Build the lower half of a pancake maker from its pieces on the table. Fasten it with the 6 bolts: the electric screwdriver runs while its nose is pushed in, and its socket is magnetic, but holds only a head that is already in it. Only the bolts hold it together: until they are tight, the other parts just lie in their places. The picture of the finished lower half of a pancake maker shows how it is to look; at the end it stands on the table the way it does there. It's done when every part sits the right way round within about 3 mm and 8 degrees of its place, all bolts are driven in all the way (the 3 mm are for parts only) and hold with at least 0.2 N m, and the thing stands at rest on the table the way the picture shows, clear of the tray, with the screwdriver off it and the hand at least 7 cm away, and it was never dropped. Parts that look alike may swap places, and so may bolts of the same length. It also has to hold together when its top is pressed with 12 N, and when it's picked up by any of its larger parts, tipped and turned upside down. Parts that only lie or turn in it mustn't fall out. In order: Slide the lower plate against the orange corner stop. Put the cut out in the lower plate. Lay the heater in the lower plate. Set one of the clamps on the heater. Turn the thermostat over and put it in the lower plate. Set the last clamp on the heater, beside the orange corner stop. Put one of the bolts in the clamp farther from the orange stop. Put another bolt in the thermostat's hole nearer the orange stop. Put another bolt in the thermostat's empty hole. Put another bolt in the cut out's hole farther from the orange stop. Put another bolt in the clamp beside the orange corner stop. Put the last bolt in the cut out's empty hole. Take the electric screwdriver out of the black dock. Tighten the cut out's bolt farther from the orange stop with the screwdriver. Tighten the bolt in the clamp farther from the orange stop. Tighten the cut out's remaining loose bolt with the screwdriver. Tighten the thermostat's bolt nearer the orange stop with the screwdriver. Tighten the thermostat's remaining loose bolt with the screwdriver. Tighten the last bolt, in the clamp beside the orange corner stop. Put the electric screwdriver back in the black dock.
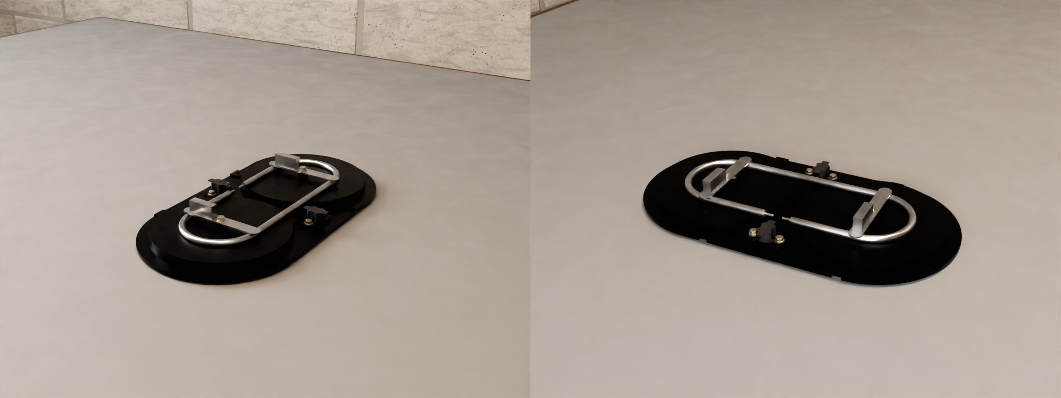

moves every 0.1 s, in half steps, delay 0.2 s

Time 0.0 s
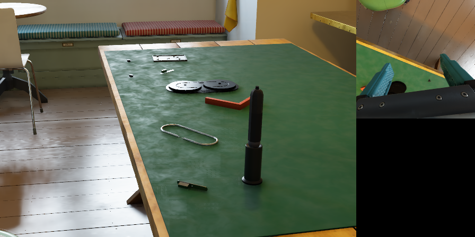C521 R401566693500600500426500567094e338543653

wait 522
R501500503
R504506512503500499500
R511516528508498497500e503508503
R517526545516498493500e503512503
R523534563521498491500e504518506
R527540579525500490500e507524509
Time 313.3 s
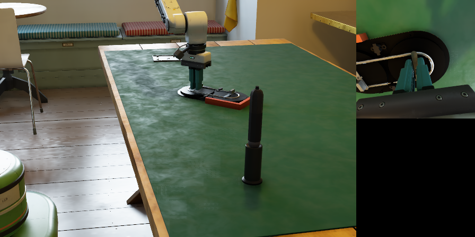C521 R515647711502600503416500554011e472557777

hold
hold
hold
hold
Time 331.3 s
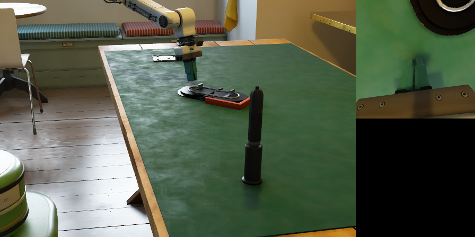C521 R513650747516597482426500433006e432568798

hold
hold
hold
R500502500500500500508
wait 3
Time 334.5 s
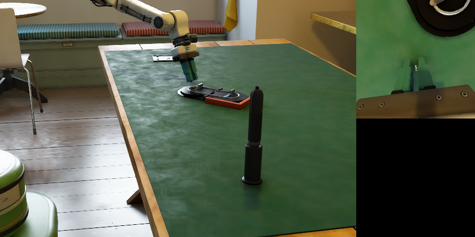C521 R513649747535585461426500433021e415574798

R498494506452498458500e428550470
R500494504457498462500e435580447
R501494503466500467500
R500494500475502475500
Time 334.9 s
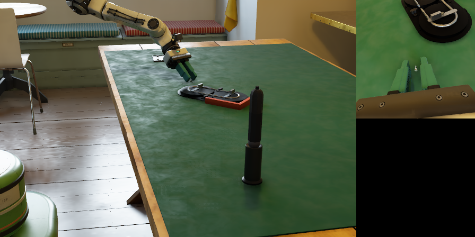C521 R512648748555558440426499432022e402580796

R498494499486502486500
R498498499
hold
hold
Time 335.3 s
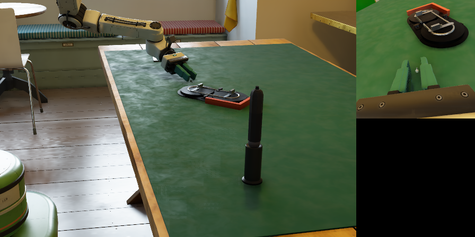C521 R512647748562539432426500433022e395594785

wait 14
R500500500
R499504502496500499500
R499504502495500496500
hold
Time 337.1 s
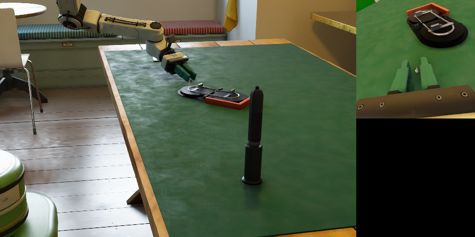C521 R512647748562539432426500433022e395594785

hold
hold
hold
hold
hold
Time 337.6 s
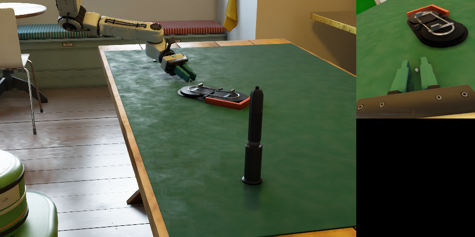C521 R512648748563537431426500433022e395596783

R499500502
hold
hold
R500500500
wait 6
R500500500500500500497
R500500500500500500496
R500500500500500500509
hold
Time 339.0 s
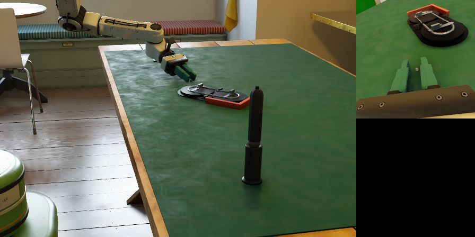C521 R512648749562537431426500433022e395596783

R498498499500500500497
hold
R500500500500500500497
hold
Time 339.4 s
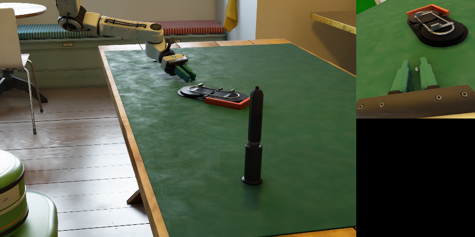C521 R512648749563537431426500433020e395596783

R500500500500500500497
hold
hold
hold
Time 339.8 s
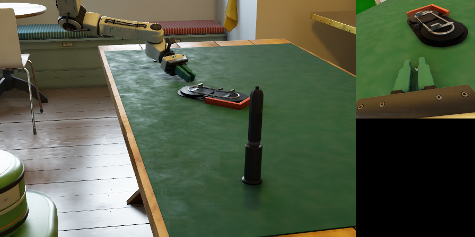C521 R512648749562537431426500433017e395596783

R500498500500500500497
hold
R500500500500500500497
hold
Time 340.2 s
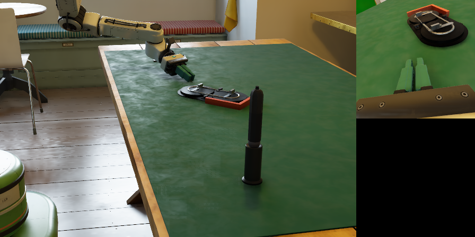C521 R512648749562537431426500433009e395596783

hold
hold
hold
hold
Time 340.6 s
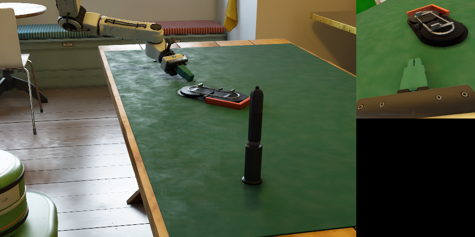C521 R512648749562537431426500433001e395596783

hold
hold
hold
R500498500500500500521
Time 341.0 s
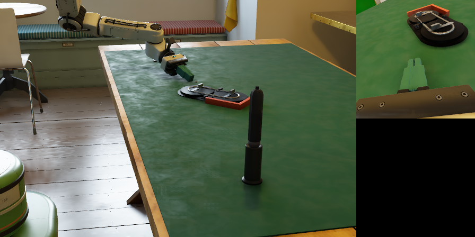C521 R512648749562537431426500433001e395596783

hold
hold
hold
hold
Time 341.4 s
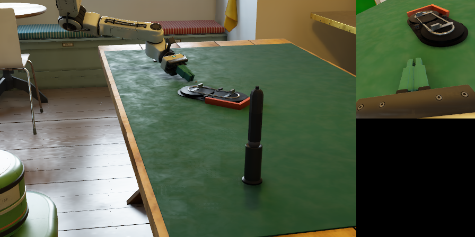C521 R512648749562537431426500433013e395596783

hold
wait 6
R501498498501500503500
R502496494503500503500
R502496494503500503500
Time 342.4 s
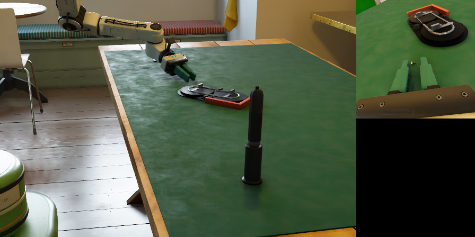C521 R512648749562537431426500433022e395596783

R501498496502500501500
hold
hold
hold
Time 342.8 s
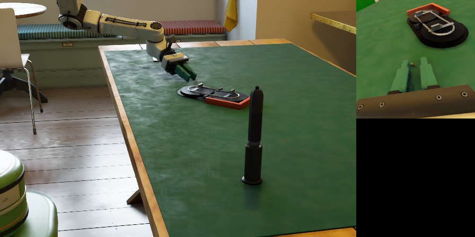C521 R512647748562539432426500433022e396594785

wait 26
R500492500
R500484500
R500474500503500503500
R500466500508500507500
R503472499519500516500
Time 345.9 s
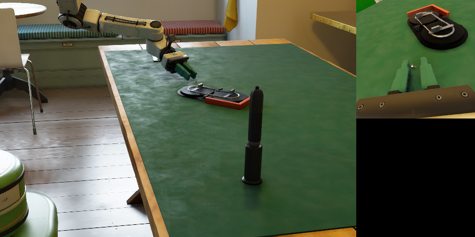C521 R512645748562540432426500433022e395592787

R505486498532500528500e552394572
R506496496539500537500e574390563
R507498494544500541500
R508500497548500542500
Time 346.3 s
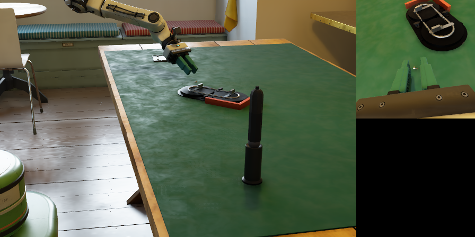C521 R513641748554559440426500433022e400578796

R509502499552500544500
R508502501551498546500
R507500498553498546500
R508500501550498543500
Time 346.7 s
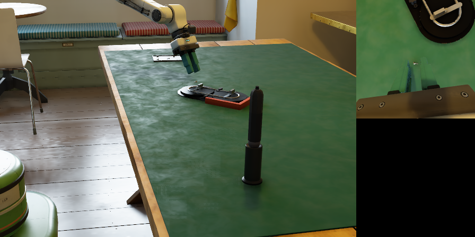C521 R515641747530589466425500434022e420562802

R507500498542500536500
R503500499528500526500
R501500498514500514500
hold
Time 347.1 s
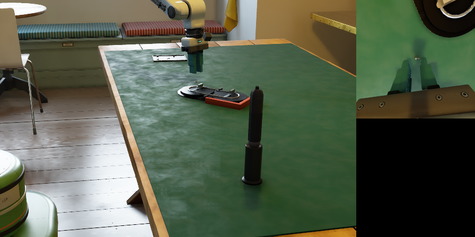C521 R516641747502600498426500433022e451550795

hold
hold
hold
hold
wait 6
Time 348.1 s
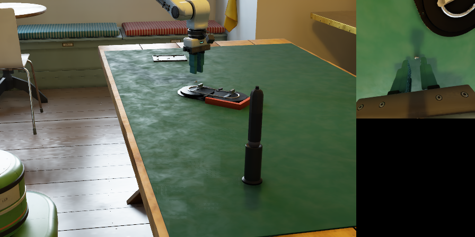C521 R516642747500600500426500433022e452550794

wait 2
R500498500502500501497
R499498502500506500507
R499500502500514500500
R498502499500528500500
R501504498500540500500
R500504500500554500500e505492498
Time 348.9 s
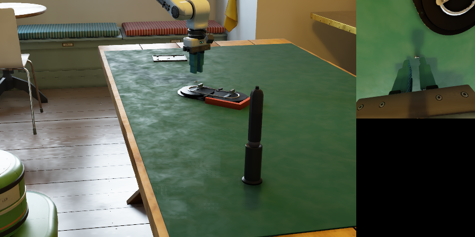C521 R516642747500600500423500436019e453549794

R500504500500562500500
R500506500500568500500
R500506500500568500500
R500506500500568500500
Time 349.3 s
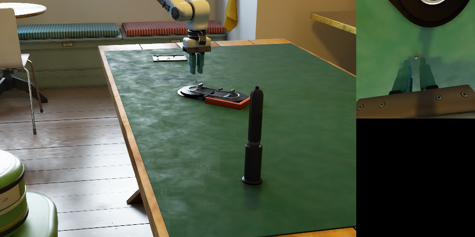C521 R516643747500600500404500473019e455546793

R498506499500568500500
R500506500500568500500e497510501
R500506500500568500500e493518502
R500506500500568500500
